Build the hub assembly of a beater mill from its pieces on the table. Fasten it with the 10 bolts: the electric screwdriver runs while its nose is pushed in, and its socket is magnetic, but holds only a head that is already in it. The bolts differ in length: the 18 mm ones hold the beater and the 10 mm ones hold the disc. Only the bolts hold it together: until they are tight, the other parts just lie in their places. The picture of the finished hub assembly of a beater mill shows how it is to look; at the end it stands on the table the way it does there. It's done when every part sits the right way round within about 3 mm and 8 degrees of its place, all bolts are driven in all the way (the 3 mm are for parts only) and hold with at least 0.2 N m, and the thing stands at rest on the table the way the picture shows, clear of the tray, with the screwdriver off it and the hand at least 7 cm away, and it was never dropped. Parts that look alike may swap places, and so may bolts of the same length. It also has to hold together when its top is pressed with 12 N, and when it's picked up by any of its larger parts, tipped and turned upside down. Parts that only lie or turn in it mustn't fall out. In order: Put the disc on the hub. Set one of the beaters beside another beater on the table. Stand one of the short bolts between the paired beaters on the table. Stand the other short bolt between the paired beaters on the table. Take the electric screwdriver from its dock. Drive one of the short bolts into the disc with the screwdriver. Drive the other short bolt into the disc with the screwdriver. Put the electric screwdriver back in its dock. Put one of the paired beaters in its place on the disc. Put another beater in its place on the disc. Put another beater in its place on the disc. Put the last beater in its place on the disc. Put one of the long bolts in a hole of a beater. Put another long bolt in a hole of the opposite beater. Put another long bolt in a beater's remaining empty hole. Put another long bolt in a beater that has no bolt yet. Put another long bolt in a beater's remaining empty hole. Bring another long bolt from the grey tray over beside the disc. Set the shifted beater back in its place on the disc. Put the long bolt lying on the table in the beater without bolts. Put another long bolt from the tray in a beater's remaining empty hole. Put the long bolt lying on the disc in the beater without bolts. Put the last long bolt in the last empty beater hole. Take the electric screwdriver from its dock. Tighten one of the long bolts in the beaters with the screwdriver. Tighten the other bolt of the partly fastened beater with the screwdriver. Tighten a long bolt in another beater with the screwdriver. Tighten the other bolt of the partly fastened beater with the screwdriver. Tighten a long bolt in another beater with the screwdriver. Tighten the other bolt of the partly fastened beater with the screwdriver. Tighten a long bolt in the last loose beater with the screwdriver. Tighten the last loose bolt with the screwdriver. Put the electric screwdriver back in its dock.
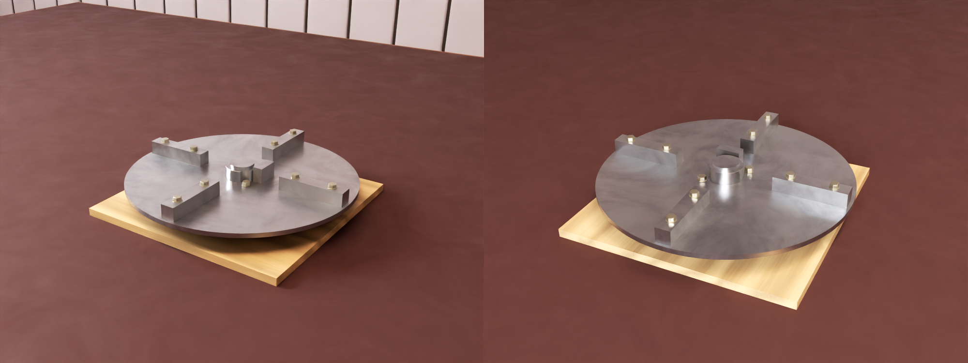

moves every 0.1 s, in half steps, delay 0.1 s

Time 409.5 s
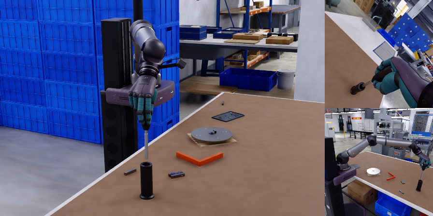C517 R485610564497599490475489404019t515530624i524563624m506567625r490543556l478542551e476556684

R551516581500508500500
R557532590500508500500
R557544590502508499500
R554552586502508499500
R550558580502508499500
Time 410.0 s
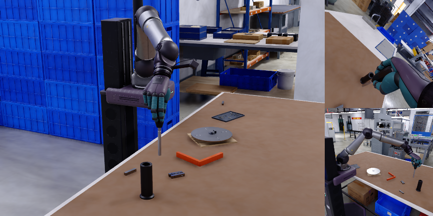C517 R496615581497599490470489405019t515530624i524563624m506567624r490543556l478542551e482542696

R544558571502508499500
R535554561500506500500
R529546551500506500500e526494514
R520540537
R515534526
